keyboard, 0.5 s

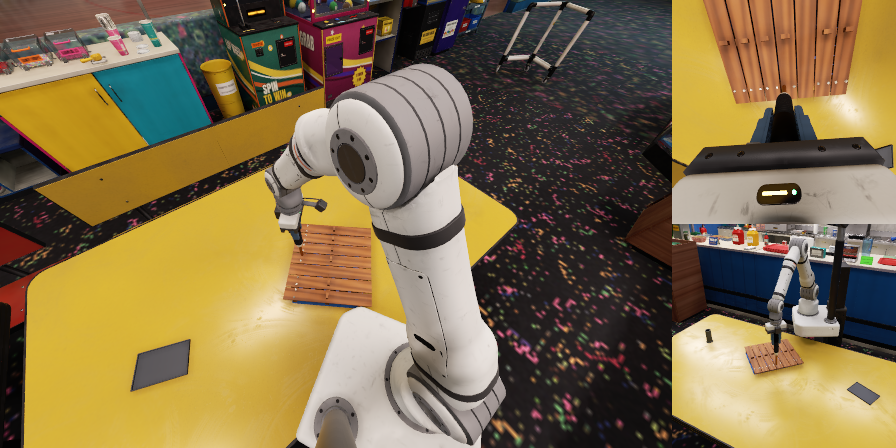R -124 591 388, 0 100 0, -9 0 -100, 29. Base. Head 22 55. Camera 785, 0 82 58, 100 0 0

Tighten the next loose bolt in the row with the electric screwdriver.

> r6 x29
